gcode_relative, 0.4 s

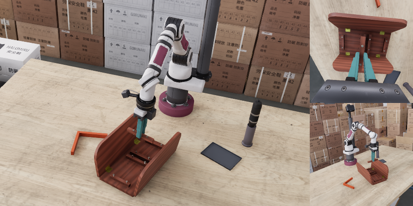R 460 -54 188, -4 -8 -100, -95 30 1, 12. Camera 1606 226 1195, -79 -16 -59, -25 97 7

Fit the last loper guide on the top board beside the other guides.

G91 G1 X4.6 Y-11.6 Z-84.3 A0.2 B0.0 C0.5 S0.0
